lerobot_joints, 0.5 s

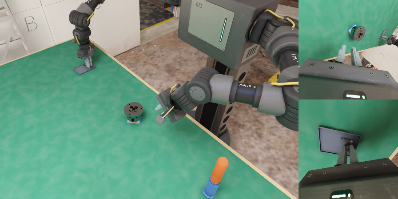R joints 93 61 -122 83 -61 5 -5, 482 -546 19, 0 0 -100, -89 -45 0, 10. L joints 95 41 -101 114 -48 11 -14, 487 115 178, 0 -57 -82, 0 -82 57, 18. Torso joints 697. Base. Camera 885 548 827, -44 -56 -71, -78 62 0
{"right_j1.pos": 92.7, "right_j2.pos": 61.3, "right_j3.pos": -122.1, "right_j4.pos": 82.8, "right_j5.pos": -60.5, "right_j6.pos": 4.9, "right_j7.pos": -4.6, "right_grip.pos": 9, "left_j1.pos": 95.5, "left_j2.pos": 40.6, "left_j3.pos": -100.5, "left_j4.pos": 113.8, "left_j5.pos": -48.2, "left_j6.pos": 10.7, "left_j7.pos": -13.6, "left_grip.pos": 17, "t1.pos": 696.9, "forward.pos": 0.0, "left.pos": 0.0, "turn_left.pos": 0.0}

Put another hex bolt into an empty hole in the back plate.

{"right_j1.pos": 96.6, "right_j2.pos": 63.0, "right_j3.pos": -120.0, "right_j4.pos": 90.1, "right_j5.pos": -59.9, "right_j6.pos": 14.0, "right_j7.pos": -23.3, "right_grip.pos": 0, "left_j1.pos": 95.4, "left_j2.pos": 40.6, "left_j3.pos": -100.6, "left_j4.pos": 113.7, "left_j5.pos": -48.2, "left_j6.pos": 10.7, "left_j7.pos": -13.7, "left_grip.pos": 17, "t1.pos": 697.0, "forward.pos": 0.0, "left.pos": 0.0, "turn_left.pos": 0.0}
